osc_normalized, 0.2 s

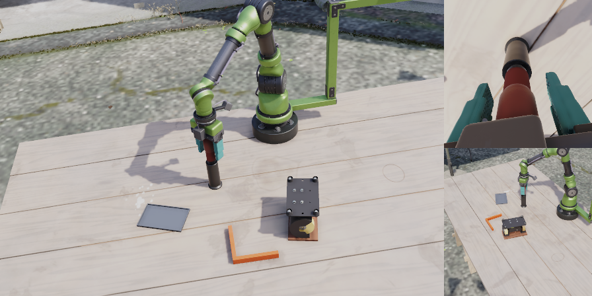R 239 -249 145, 1 0 -100, -72 -70 -1, 62. Camera 1516 -245 1210, -77 2 -64, 11 99 -11

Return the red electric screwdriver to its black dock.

[-0.083, 0.087, 0.020, 0.000, 0.000, 0.000, -0.33]
